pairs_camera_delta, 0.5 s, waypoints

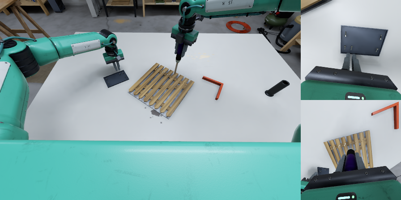R 154 -248 619, 1 52 86, 76 55 -34, 29. L -220 -212 791, 0 51 86, -91 35 -21, 7. Base. Camera 611, 0 -52 -86

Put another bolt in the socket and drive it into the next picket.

R: position x=+0 y=+6 z=+9 grip=-29 | L: position x=+2 y=+9 z=+6 rotation rx=-0.1 ry=-0.7 rz=-1.3 grip=+1 | base forward=+0 left=+0 turn_left=+0.0
